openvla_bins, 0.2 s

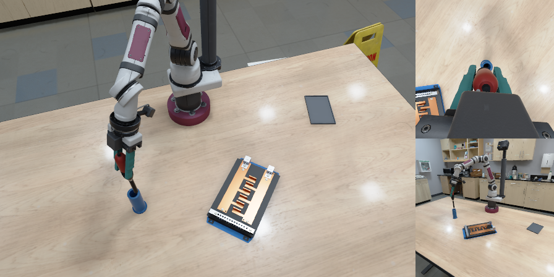R -221 82 830, -19 76 62, -76 -51 40, 30. Camera 972, -2 -59 -81

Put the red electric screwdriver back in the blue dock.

121 128 132 127 131 133 1
